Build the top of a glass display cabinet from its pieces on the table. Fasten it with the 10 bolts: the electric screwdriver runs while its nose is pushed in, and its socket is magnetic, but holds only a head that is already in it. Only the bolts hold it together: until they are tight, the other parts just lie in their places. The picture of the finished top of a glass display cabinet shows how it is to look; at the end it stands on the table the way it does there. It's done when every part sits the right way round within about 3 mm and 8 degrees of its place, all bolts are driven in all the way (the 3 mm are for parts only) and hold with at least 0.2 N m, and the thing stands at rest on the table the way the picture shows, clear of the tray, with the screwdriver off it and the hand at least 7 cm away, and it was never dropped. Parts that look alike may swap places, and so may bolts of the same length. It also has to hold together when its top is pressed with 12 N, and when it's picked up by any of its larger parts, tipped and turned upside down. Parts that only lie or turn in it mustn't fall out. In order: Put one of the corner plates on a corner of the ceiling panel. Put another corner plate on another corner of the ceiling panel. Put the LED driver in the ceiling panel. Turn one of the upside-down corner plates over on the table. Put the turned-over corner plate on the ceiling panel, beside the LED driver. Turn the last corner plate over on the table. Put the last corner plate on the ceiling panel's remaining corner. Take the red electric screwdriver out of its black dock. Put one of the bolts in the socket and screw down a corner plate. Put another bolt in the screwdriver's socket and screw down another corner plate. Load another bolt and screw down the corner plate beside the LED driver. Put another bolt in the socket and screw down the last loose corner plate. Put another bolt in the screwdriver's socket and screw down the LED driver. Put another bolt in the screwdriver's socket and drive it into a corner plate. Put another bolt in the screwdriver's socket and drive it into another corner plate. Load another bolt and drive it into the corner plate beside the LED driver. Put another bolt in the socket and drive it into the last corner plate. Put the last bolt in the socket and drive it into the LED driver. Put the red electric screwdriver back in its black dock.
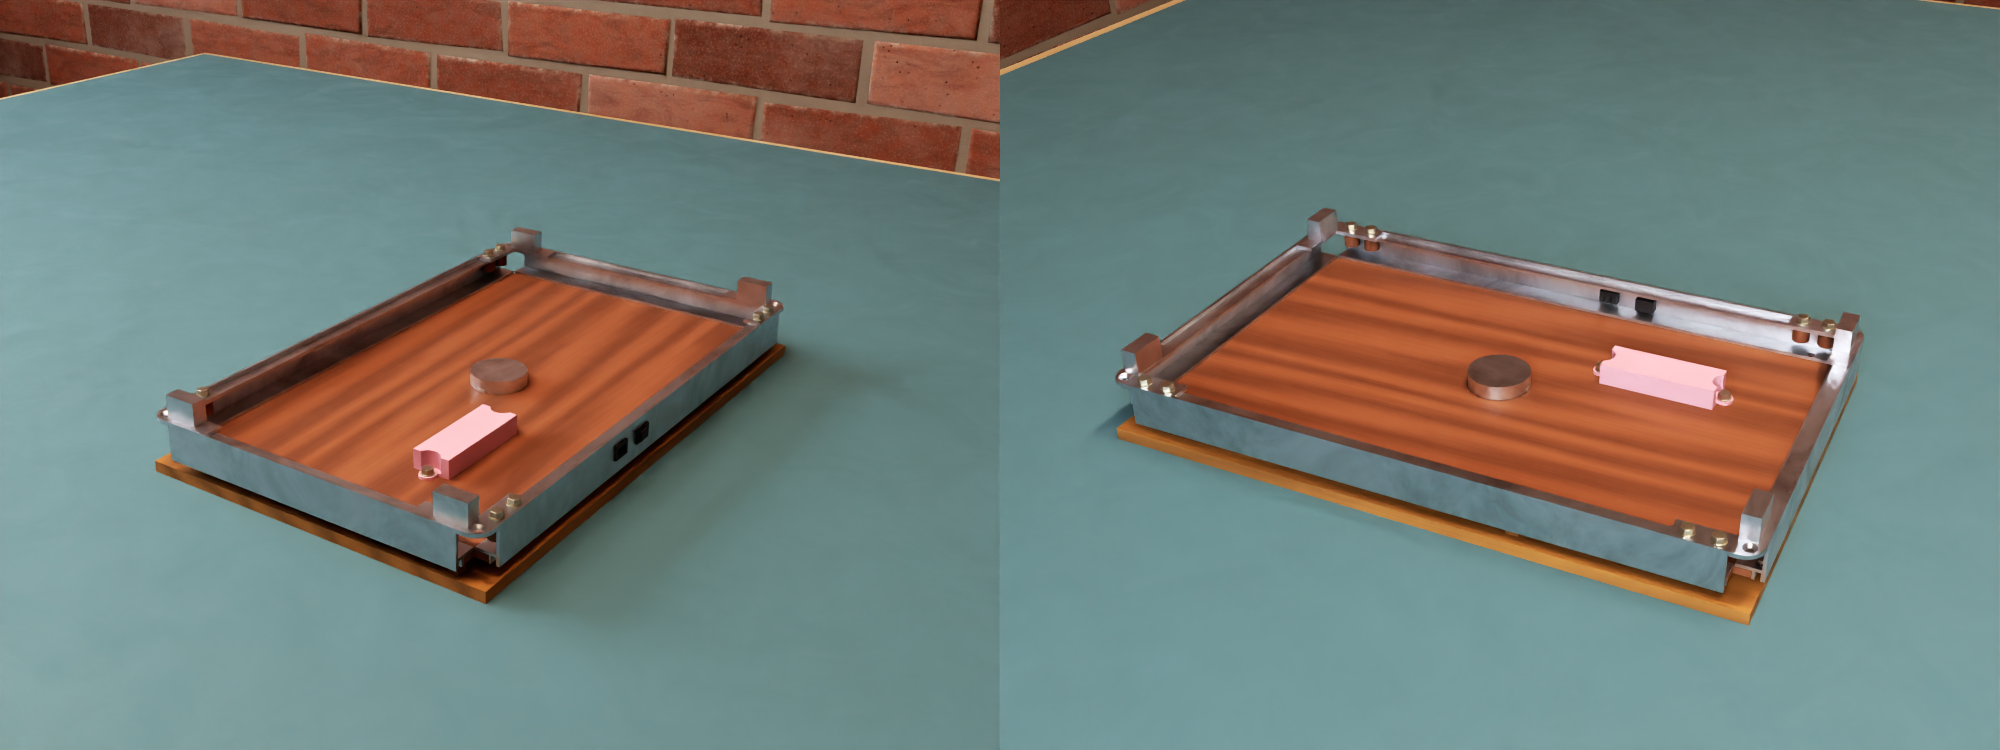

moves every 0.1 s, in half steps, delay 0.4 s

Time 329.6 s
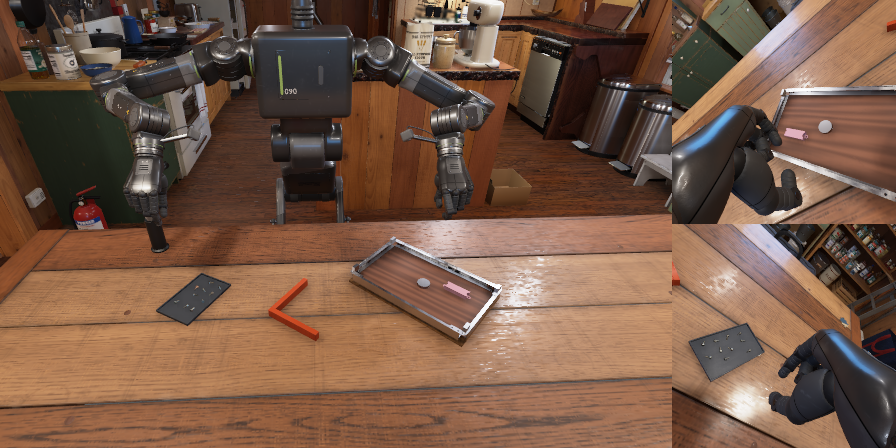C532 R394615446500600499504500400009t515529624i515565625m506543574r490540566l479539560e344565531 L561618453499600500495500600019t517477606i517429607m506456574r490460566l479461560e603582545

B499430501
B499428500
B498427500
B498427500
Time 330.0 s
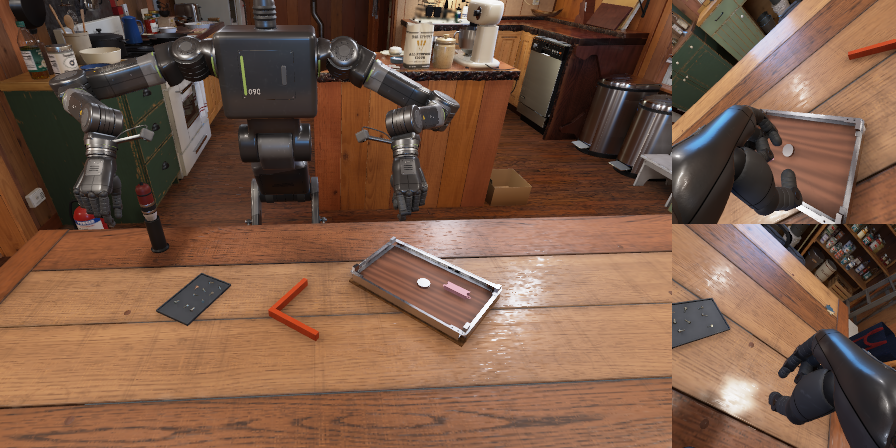C532 R367615444500600499504499400009t515529624i515565625m506543574r490540566l479539560e318565530 L534618452499600500495500600019t517477606i517429607m506456574r490460566l479461560e576582543

B499427500
B499428500
B499428500
B498430500
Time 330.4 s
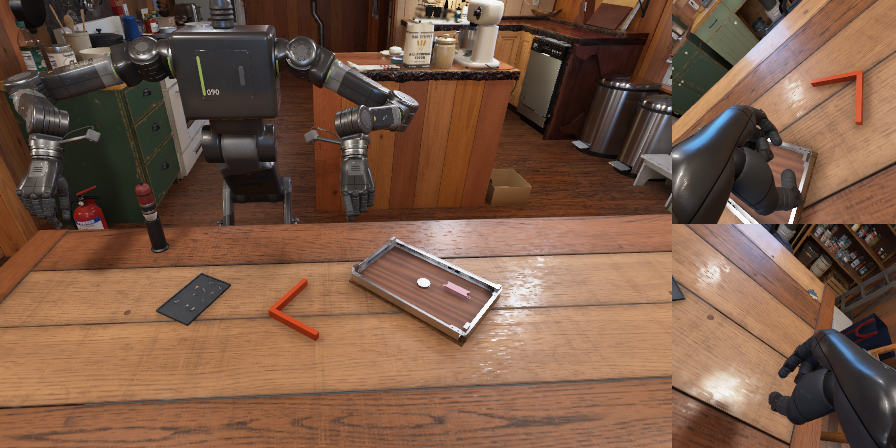C532 R336616443500600500505500400009t515529624i515565625m506543574r490540566l479539560e288565528 L504618451500600500494500600019t517477606i517429607m506456574r490460566l479461560e546582542

R502498501 B499431500
B499433500
B499435500
B499438500
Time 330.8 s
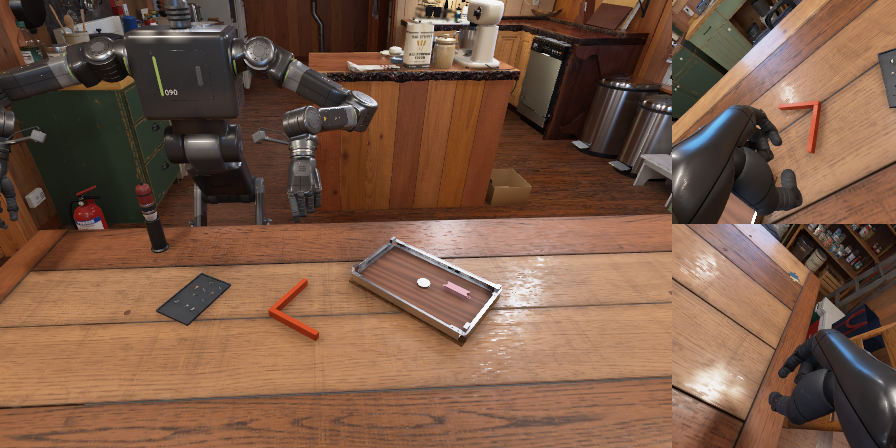C532 R306616442500600499505499400009t515529624i515565625m506543574r490540566l479539560e258565527 L473618449500600500495500600019t517477606i517429607m506456574r490460566l479461560e516582541

B499442500
B499444500
B499448500
B499453500
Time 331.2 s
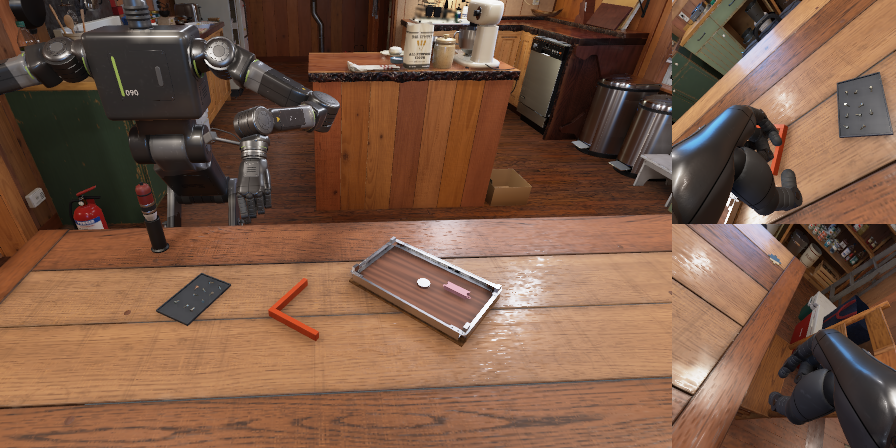C532 R278616441500600500505499400009t515529624i515565625m506543574r490540566l479539560e230565526 L446618448500600500494500600019t517477606i517429607m506456574r490460566l479461560e488582540

B499458500
R504496500500500500500 B499462501
B499467501
B499472500
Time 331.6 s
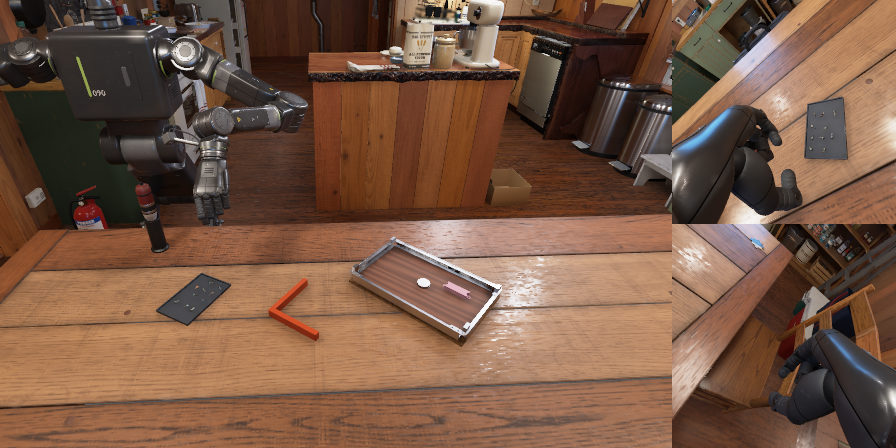C532 R256616440500600499505499400009t515529624i515565625m506543574r490540566l479539560e206565525 L423618447500600500494500600019t517477606i517429607m506456574r490460566l479461560e465582539

B500477499
B500482500
B500488500
R504498502 B500493500
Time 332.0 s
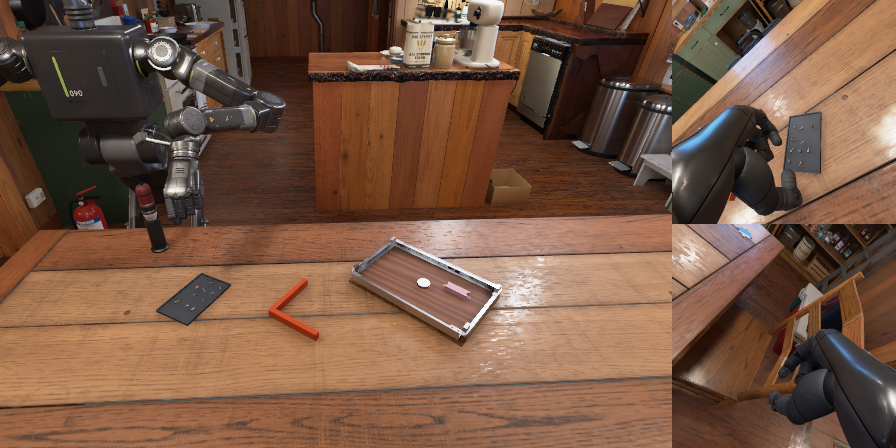C532 R241616439501600500505500400009t515529624i515565625m506543574r490540566l479539560e190565524 L408618447500600500494500600019t517477606i517429607m506456574r490460566l479461560e449582539

hold
hold
hold
hold
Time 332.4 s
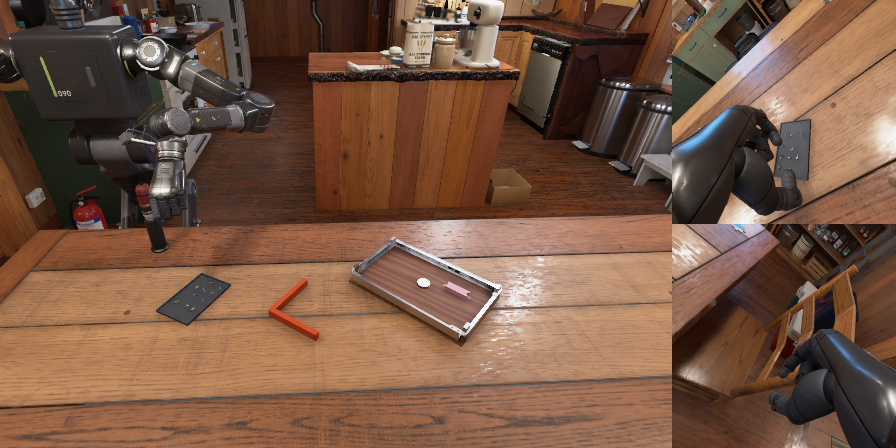C532 R234616438501600500505500400009t515529624i515565625m506543574r490540566l479539560e182565523 L401618446500600500494500600019t517477606i517429607m506456574r490460566l479461560e441582538

hold
hold
hold
hold
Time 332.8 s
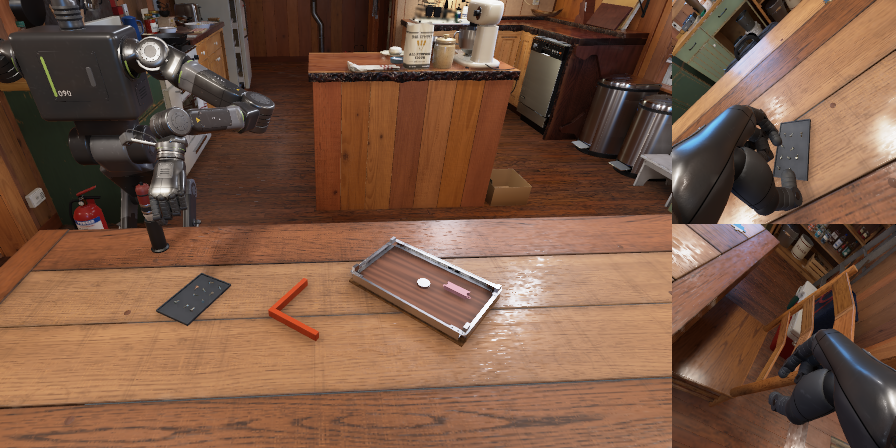C532 R234615439500600500505500400009t515529624i515565625m506543574r490540566l479539560e182565524 L401618446500600500494500600019t517477606i517429607m506456574r490460566l479461560e440582538

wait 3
Lt500501501i500499502
Lt501506509i500492511m500499510
Lt501516516i502479517m499487534
Lt498527516i506470514m499457548
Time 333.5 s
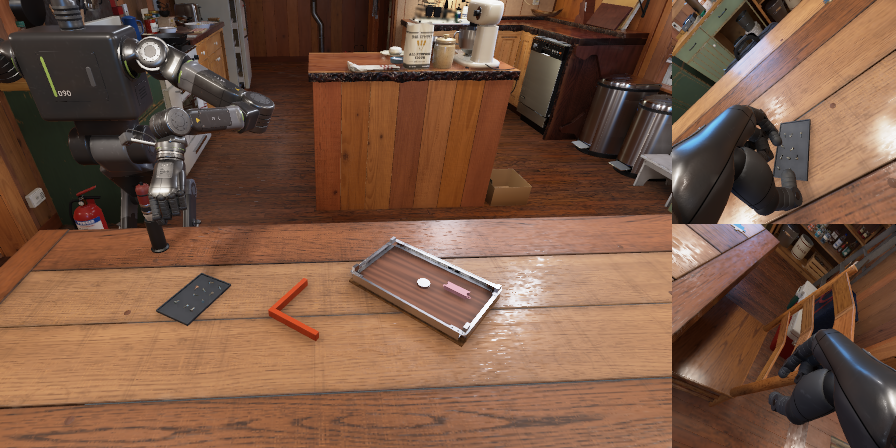C532 R234616439500600500505500400009t515529624i515565625m506543574r490540566l479539560e182565524 L401618446500600500494500600019t517477606i517429607m506456574r490460566l479461560e440582538

Lt499525509i504476506m500442539
Lt500519502i505490501m501449518
Lt499509499i503497499m501474502
Li502498499m501490499
Lt498503499i501497499
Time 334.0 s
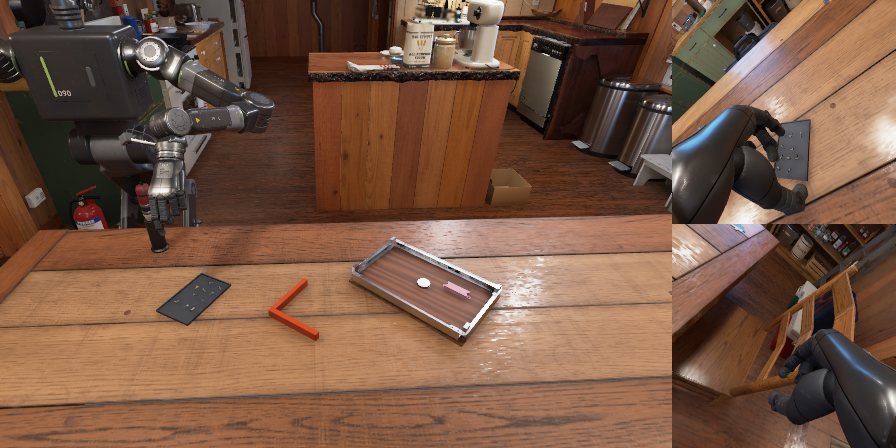C532 R234616439500600500505500400009t515529624i515565625m506543574r490540566l479539560e182565524 L401618446500600500494500600064t517497624i520402625m505434617r490460566l479461560e440582538

L499498502t499496501i501500500m500502500
L493494505500508500500t499489501i500506500m500509500
L485488513500518500500t500485501i500512500m500512500
L477480520500528500500t500488500i500511500m500512500
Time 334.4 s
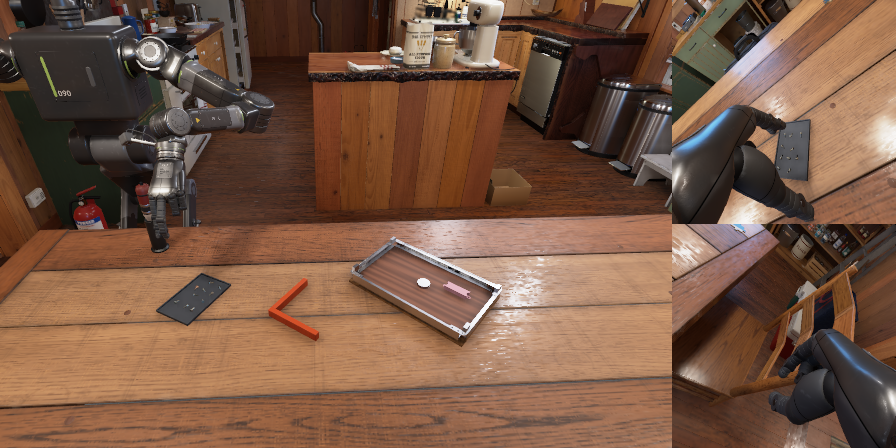C532 R234616439500600500505500400009t515529624i515565625m506543574r490540566l479539560e182565524 L401618446500600500494500600096t516511624i523398626m506394625r490460566l479461560e440582538

L472474526500536500500t500497500i500503500m500502500
L468472529500540500500t500491500i500504500m500507500r500500499l500500499
L468470529500540500500t501478499i499511500m500513499r500500497l500500497
L469470527499540502500t502466495i499518499m500519497l501500497
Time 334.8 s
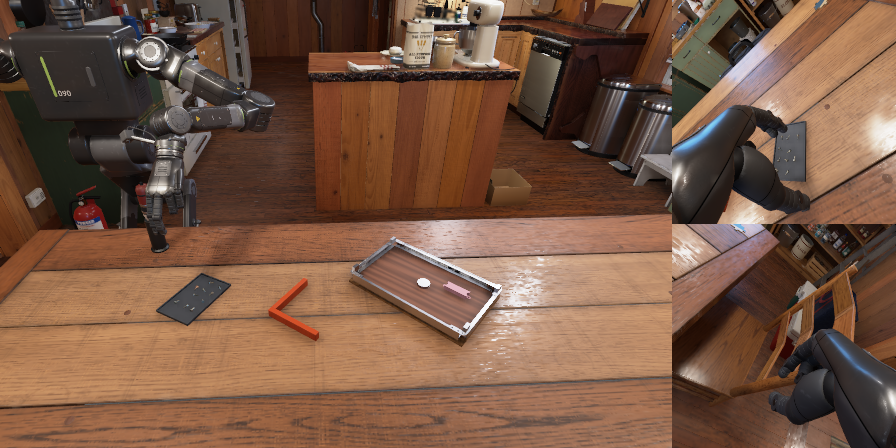C532 R234616439500600500505500400009t515529624i515565625m506543574r490540566l479539560e182565524 L399617448500600500502500600079t515499625i523406626m506404625r490460566l479461560e440581538

L467470526499540502500t502470494i499518499m500518497r500500497
L467470526500540500500t499516500i501494500m500494501r500500502l500500502
L467472526502540501500t498527503r500500502l500500502
L469472527502542501500
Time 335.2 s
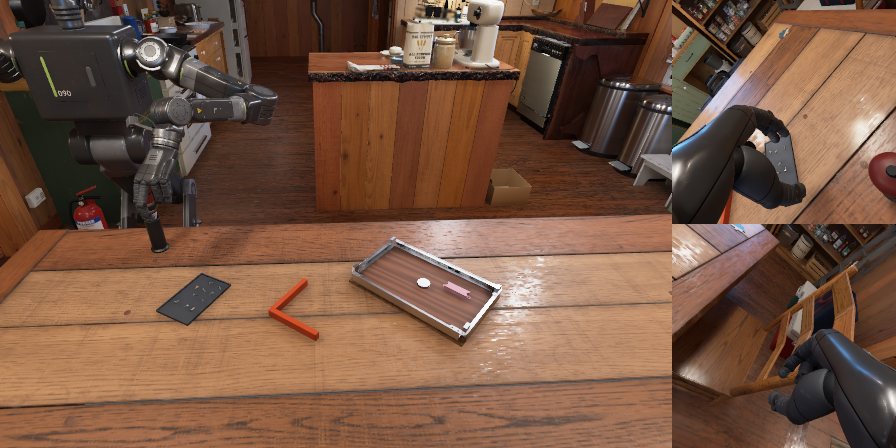C532 R234616439500600500505500400009t515529624i515565625m506543574r490540566l479539560e182565524 L393611453500600500528500596053t516483625i523415626m506415625r490460564l479461558e443577541

L469472527502540501500r500500502l500500501
L469472527500540500500l500500501
L469474527500538500500r500500501
L473478525500534500500
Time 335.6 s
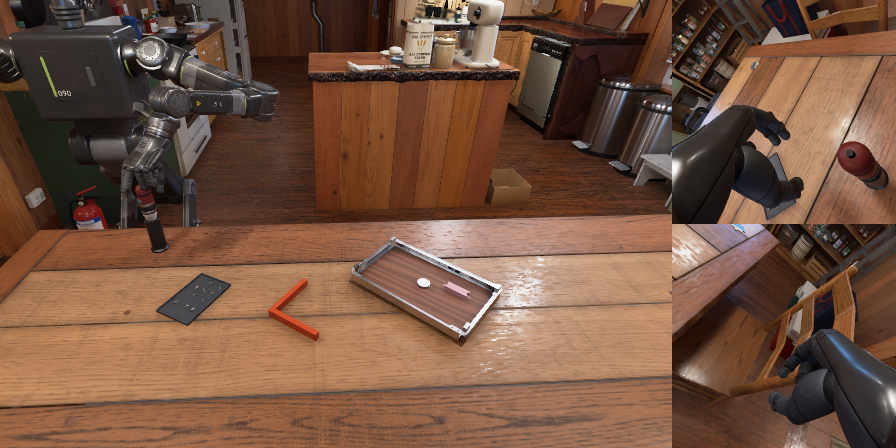C532 R234616439500600500505500400009t515529624i515565625m506543574r490540566l479539560e182565524 L386605459500600500557500582062t515490624i524414626m506414625r490460565l479461559e444574540

L477480520502530501500
L481484516502524501500
L487486514502518501500
L491492509499510502500
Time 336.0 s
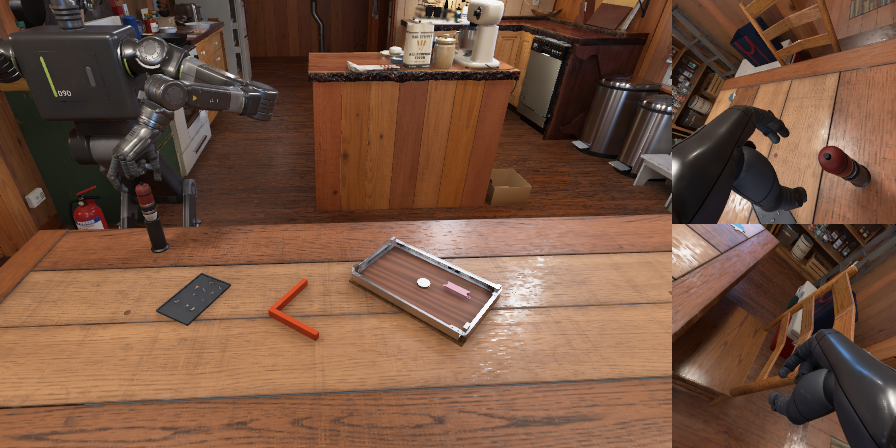C532 R234616439500600500505500400009t515529624i515565625m506543574r490540566l479539560e182565524 L380601464500600500574500567066t515494624i524413626m506413625r490460566l479461559e443574539

hold
hold
hold
hold
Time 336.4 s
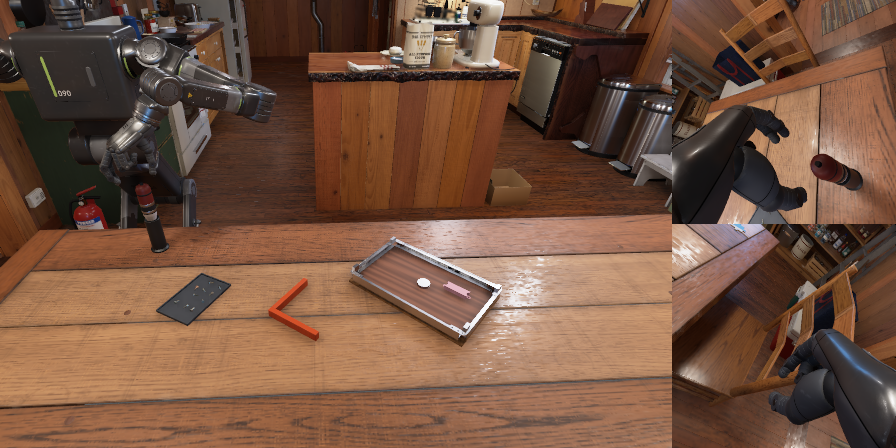C532 R234616439500600500505500400009t515529624i515565625m506543574r490540566l479539560e182565524 L377598467500600500584500554066t515494624i524413626m506413625r490460566l479461559e443574536

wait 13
L500508509503500499500
L498522523
L495540533
L496552531501500498500
L499560520
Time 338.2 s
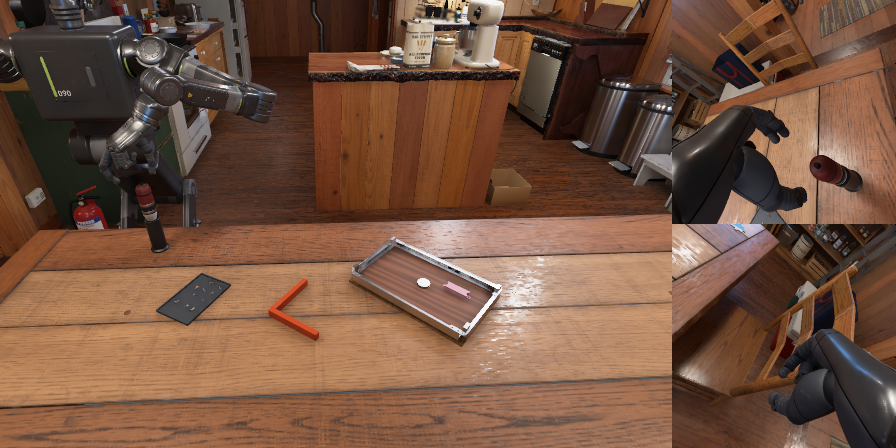C532 R234616439500600500505500400009t515529624i515565625m506543574r490540566l479539560e182565524 L376598467500600500584500554066t515494624i524413626m506413625r490460566l479461559e443574537

L503566508
L504568502
L500568500
L500562500
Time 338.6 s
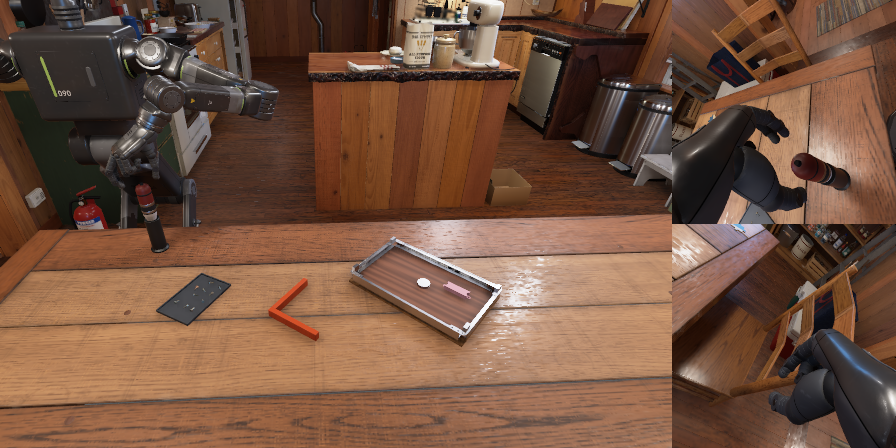C532 R234616439500600500505500400009t515529624i515565625m506543574r490540566l479539560e182565524 L376605472500600502584499554066t515494624i524413626m506413625r490460566l479461559e444574541

L500552500
L502534501500500500500
L502516501
L500504500
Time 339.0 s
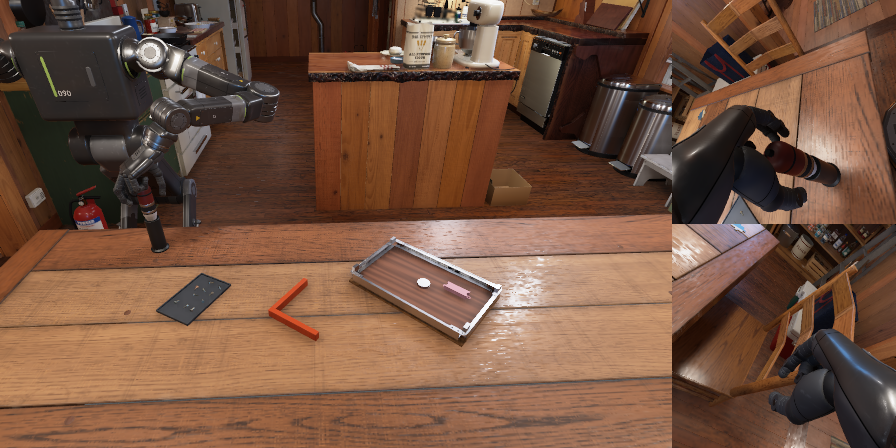C532 R234616439500600500505500400009t515529624i515565625m506543574r490540566l479539560e182565524 L376618473501600502584498554066t515494624i524413626m506413625r490460566l479461559e444577545

hold
hold
hold
L500500500
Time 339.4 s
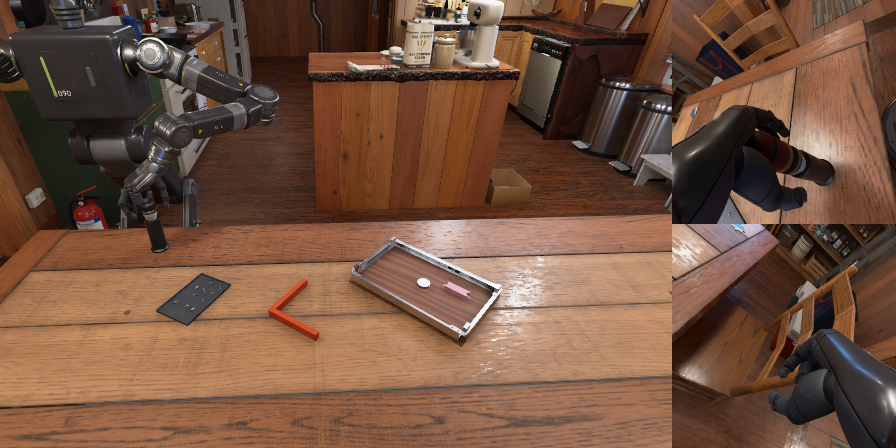C532 R234616439500600500505499400009t515529624i515565625m506543574r490540566l479539560e182565524 L376626473501600502584498554066t515494624i524413626m506413625r490460566l479461559e443579546

L500502500
L500504500
L502504501
L502506501
L502506501
L500506500
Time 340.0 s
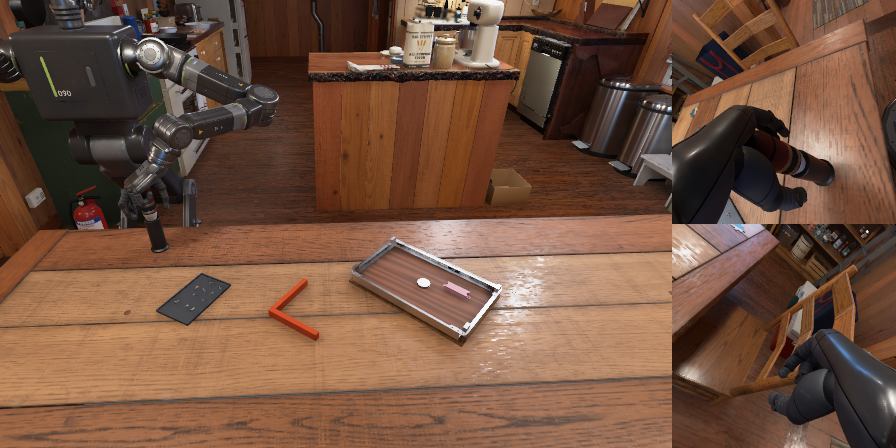C532 R234616439500600500505499400009t515529624i515565625m506543574r490540566l479539560e182565524 L376627473501600502584498554066t515494624i524413626m506413625r490460566l479461559e443579546

L500506500t500498500i500501500m500502500
Lt500492500i500507500m500507500
Lt500488500i500511500m500512500
Lt500488500i500512500m500512500
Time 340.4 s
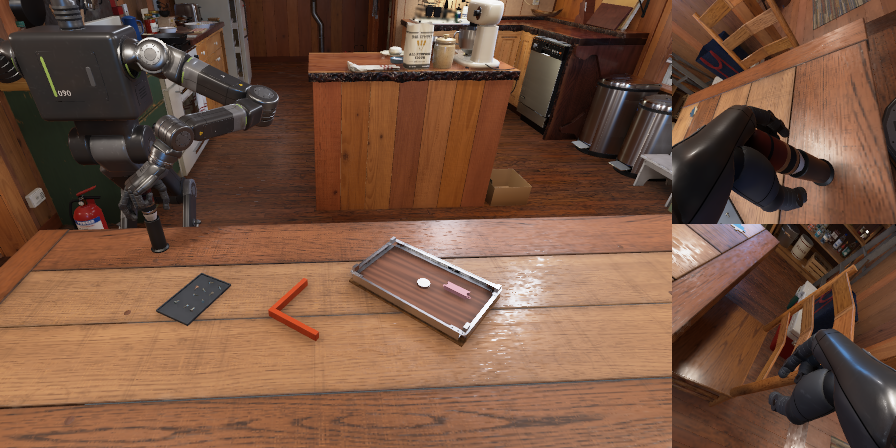C532 R234616439500600499505499400009t515529624i515565625m506543574r490540566l479539560e182565524 L376627473500600502584499554066t515494624i524413626m506413625r490460566l479461559e443580546

Lt500490500i500512500m500512500
Lt500490500i500512500m500512500
Lt500491500i500512500m500511500
Lt500491500i500506500m500505500
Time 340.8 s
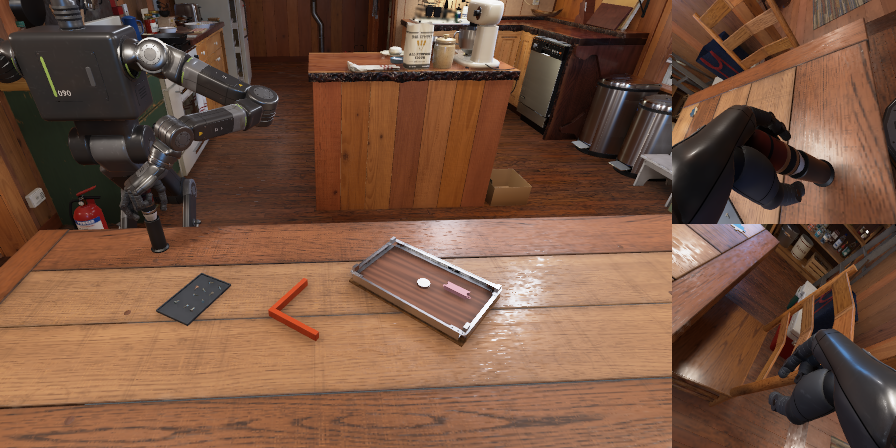C532 R234616439500600499505499400009t515529624i515565625m506543574r490540566l479539560e182565524 L376627473500600502584499554049t515485624i524421626m506421625r490460566l479461559e443580546

Lt501491498i499505498m500505498r500500499
L504504502t503477493i498511496m500511495r500500497l500500498
Lt504466486i497517493m499516492
Lt504466486i497518494m499517492r500500497l501500497
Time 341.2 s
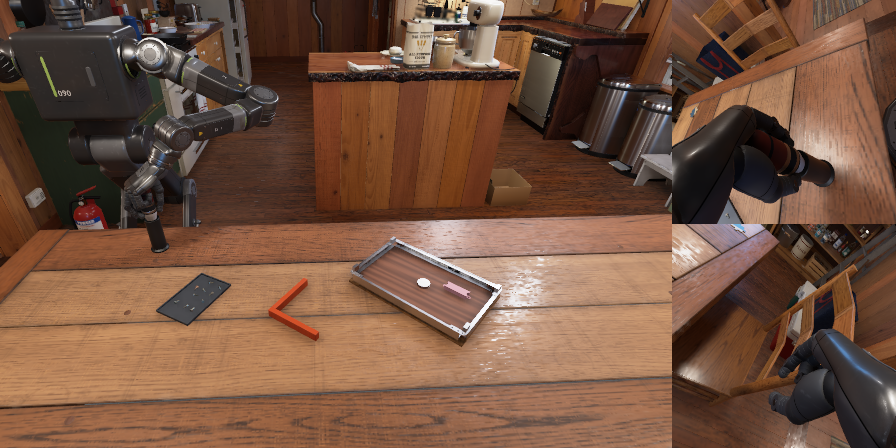C532 R234616439500600499505499400009t515529624i515565625m506543574r490540566l479539560e182565524 L376627473500600502584499554029t515477625i524433626m506432626r490460566l479461559e443580546

L502504501t504466486m499517492r500500497
L502504501i498518494l501499497
Lr500500497
L502506501m500516493r500500497l500500498
Lt504468487i497517494l500500498
Lt503469488i497516495m500515494r500499497l500500498
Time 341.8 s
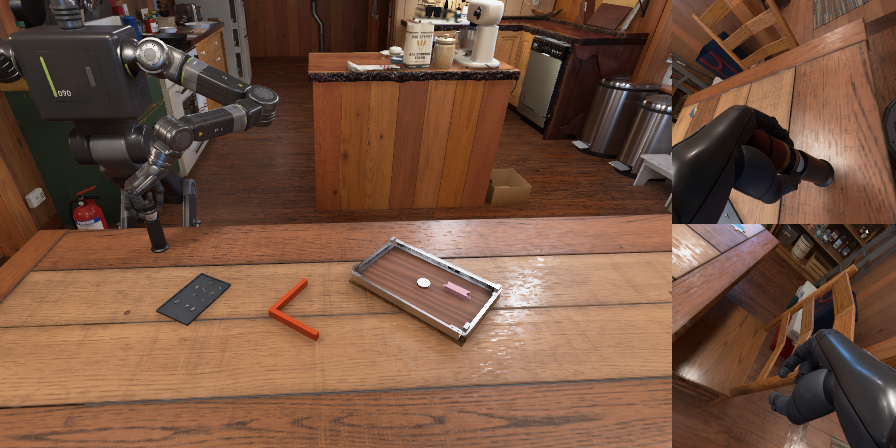C532 R234616439500600499505499400009t515529624i515565625m506543574r490540566l479539560e182565524 L376628473500600502584499554026t515475624i523433625m506433625r490460562l479461556e443580546

Lt503470489l500499498
hold
Lm499514494r499499499l500499499
Li498515495
L504502502t503470489r499499499l500499499
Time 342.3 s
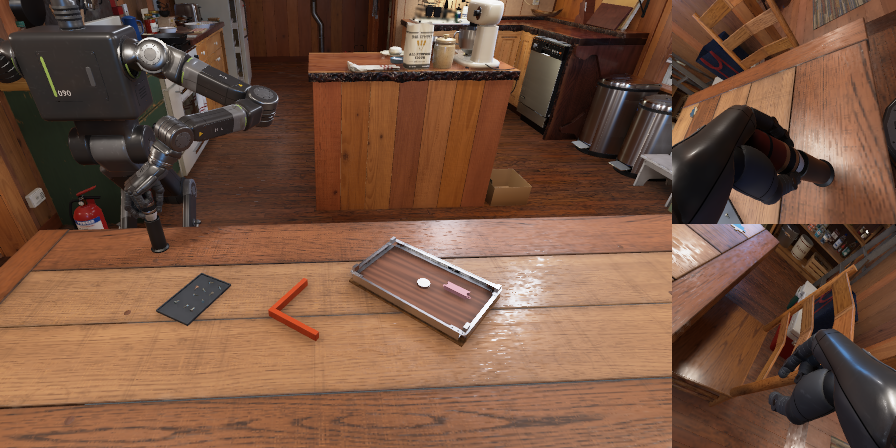C532 R234616439500600499505499400009t515529624i515565625m506543574r490540566l479539560e182565524 L376628473500600502584499554026t515475624i523434625m506433625r490459558l479460553e443580546

L504484502r500499499
L502464501r500498499
L500440500i498516495m500515494
L497426501
L500422500
L501424498
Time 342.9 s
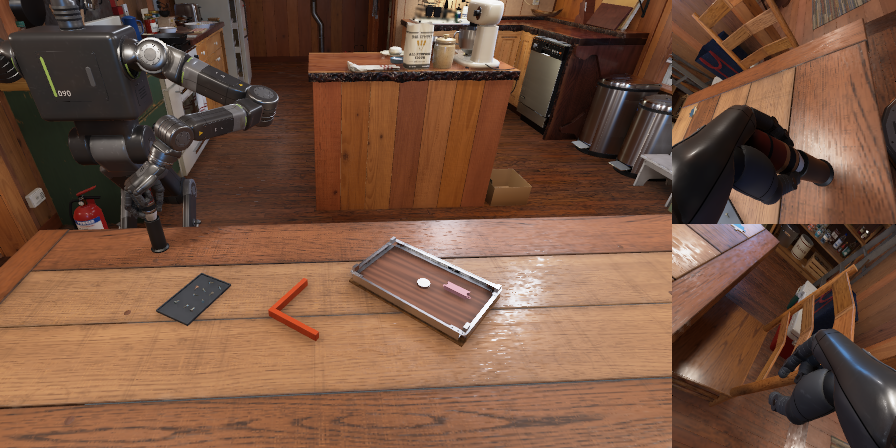C532 R234616439500600500505500400009t515529624i515565625m506543574r490540566l479539560e182565524 L376626473501600502584498554026t514475624i523433625m505433625r490458556l478458551e443580546

L501426498
L502428501
L502434501
L501446503
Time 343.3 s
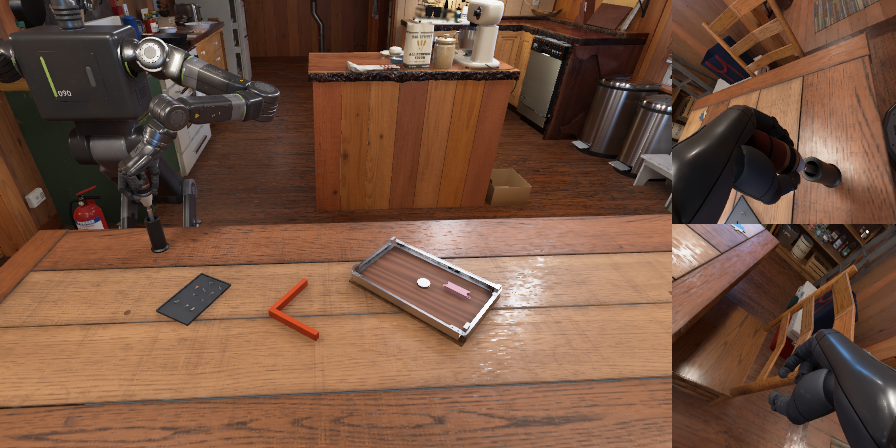C532 R234615439500600499505499400009t515529624i515565625m506543574r490540566l479539560e182565524 L376613473501600502584498554026t515475624i523433625m505433625r490457556l478458551e444576544

L499466502
hold
hold
hold
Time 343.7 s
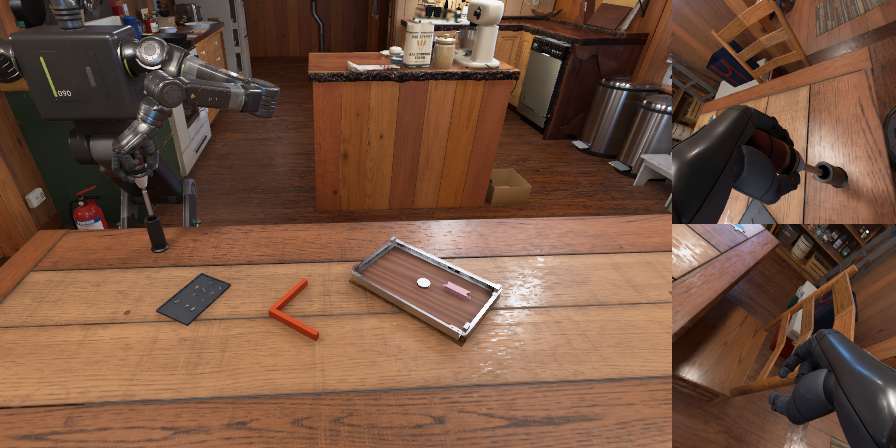C532 R234616439500600500505500400009t515529624i515565625m506543574r490540566l479539560e182565524 L376600473501600502584498554026t515475624i523433625m505433625r490457556l478458551e445572541

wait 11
L500496500
hold
hold
Lt502471489
hold
hold
Lt503470489
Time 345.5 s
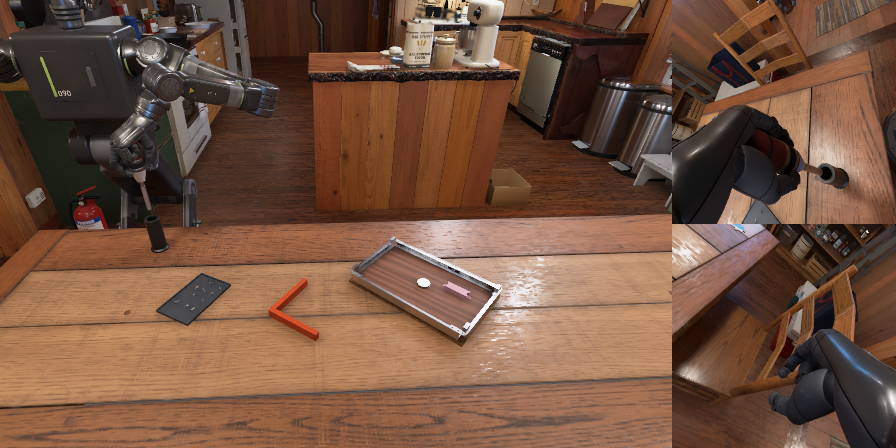C532 R234616439500600500505500400009t515529624i515565625m506543574r490540566l479539560e182565524 L376597473501600502584498554026t515475624i523433625m505433625r490457556l478458551e444572540

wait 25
B500504500
B501510500
Lm500515493 B502517500
B503523500
B504529500
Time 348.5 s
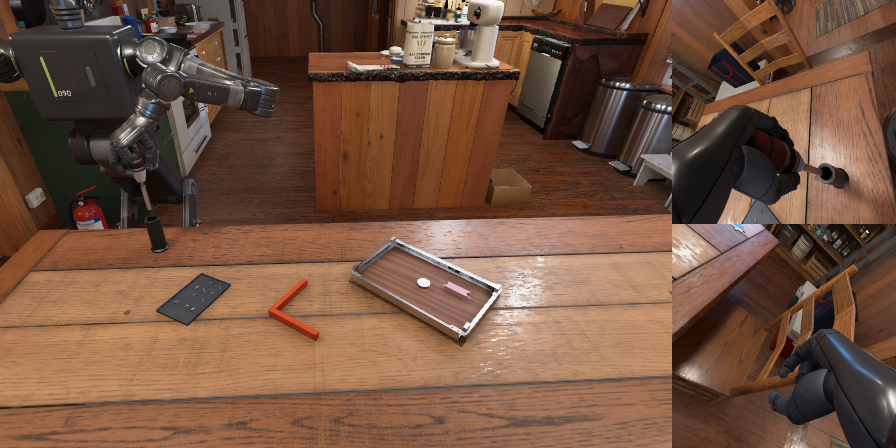C532 R234616439500600500505500400009t515529624i515565625m506543574r490540566l479539560e182565524 L376597473501600502584498554026t514475624i523433625m505433625r490457556l478458551e444572540

B505534499
B505540499
B506546500
B506550500
